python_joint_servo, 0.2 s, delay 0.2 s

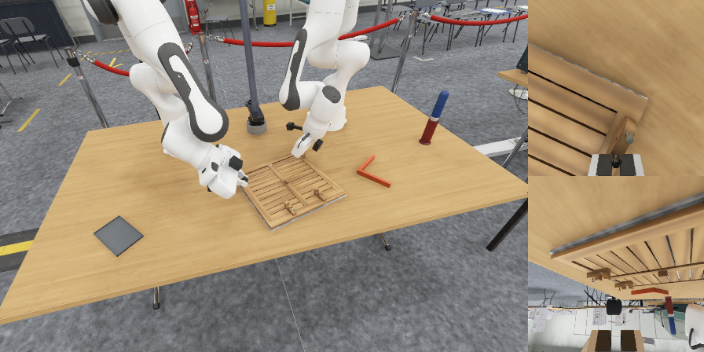R joints -24 16 44 142 94 29 -146, 498 -144 884, 19 71 -68, -97 25 0, 7. L joints 31 9 11 160 51 22 33, 305 135 814, -25 -21 -95, -65 76 0, 6. Camera 1155 -205 1467, -74 14 -65, 23 97 -5
right.servo_j([-0.416, 0.279, 0.768, 2.486, 1.634, 0.498, -2.541])
right.gripper.move(0.007)
left.servo_j([0.538, 0.150, 0.189, 2.792, 0.891, 0.392, 0.571])
left.gripper.move(0.006)

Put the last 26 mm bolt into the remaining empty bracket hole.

right.gripper.move(0.009)
left.servo_j([0.538, 0.154, 0.190, 2.791, 0.895, 0.390, 0.567])
left.gripper.move(0.021)
